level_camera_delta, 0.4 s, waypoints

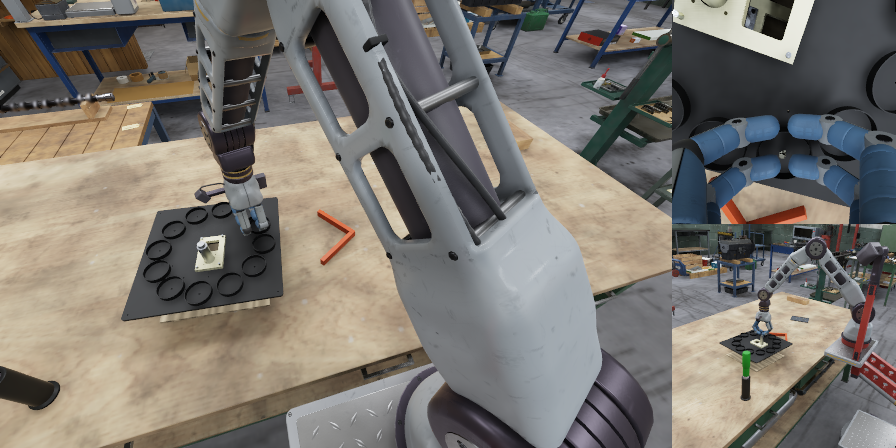R -206 514 459, -5 100 -2, -50 -1 86, 6, tips 18 -11 131, 18 11 131, -18 11 131, -18 -11 131. Base. Head -16 48. Camera 614, 0 74 67, 100 0 0

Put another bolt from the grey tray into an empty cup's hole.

R629474549499500501501t500500500i500500500m500499500r500500500
